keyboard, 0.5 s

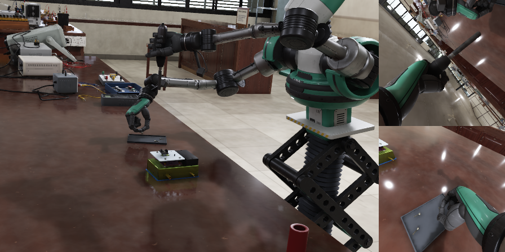R -143 514 1756, 26 93 -26, -79 5 -61, 0, tips 18 41 106, 19 53 108, 7 44 67, -10 42 60, -21 40 54. L -139 181 1614, -95 10 -29, 27 -15 -95, 0, tips 35 -64 103, 20 -39 66, 5 -38 66, -9 -34 62, -22 -32 59. Base. Camera 540, 2 26 97, 100 -8 0

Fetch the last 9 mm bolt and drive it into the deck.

R> f14 w1 i1 thumb 0 -1 1 L> little 0 0 -1
